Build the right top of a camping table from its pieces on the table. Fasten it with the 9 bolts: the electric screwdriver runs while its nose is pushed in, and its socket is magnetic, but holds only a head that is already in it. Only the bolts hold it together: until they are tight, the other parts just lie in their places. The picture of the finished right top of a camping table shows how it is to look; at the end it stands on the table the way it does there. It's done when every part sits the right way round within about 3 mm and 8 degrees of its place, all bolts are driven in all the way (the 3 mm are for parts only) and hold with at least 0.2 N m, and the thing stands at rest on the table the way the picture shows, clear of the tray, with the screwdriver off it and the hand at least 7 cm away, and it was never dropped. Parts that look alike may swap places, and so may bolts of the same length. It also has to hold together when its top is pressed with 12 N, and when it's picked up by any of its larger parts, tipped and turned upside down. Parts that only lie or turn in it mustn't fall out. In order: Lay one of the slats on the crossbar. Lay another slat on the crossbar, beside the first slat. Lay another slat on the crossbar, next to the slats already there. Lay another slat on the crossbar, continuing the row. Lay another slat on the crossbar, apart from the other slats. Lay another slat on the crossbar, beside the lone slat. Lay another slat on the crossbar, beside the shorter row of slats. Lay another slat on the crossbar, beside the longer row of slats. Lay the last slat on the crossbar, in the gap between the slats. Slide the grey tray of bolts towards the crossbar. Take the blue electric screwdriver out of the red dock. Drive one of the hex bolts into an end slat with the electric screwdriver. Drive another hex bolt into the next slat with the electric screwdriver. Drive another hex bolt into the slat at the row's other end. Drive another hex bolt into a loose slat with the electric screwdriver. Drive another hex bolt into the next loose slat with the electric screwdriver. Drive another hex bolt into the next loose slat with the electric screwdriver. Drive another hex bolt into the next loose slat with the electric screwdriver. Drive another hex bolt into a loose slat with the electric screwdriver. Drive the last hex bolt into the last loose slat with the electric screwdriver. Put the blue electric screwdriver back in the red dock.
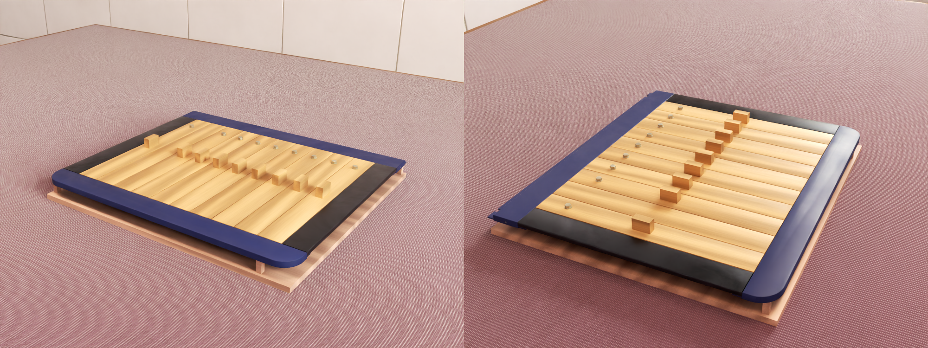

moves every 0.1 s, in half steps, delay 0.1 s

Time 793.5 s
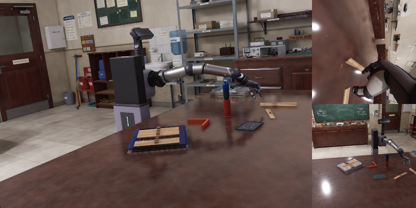C512 R650609763529583453587498550026t512513605i513566605m505537562r492534555e554560802

R537502544477456483500
R534516543478460485500
R530532540479466487500
R520544530485476490500
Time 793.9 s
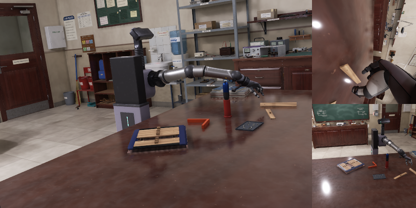C512 R656610769547574452572499569026t512513605i513566605m505537562r492534555e554565801

R511548519
R503536510
hold
hold
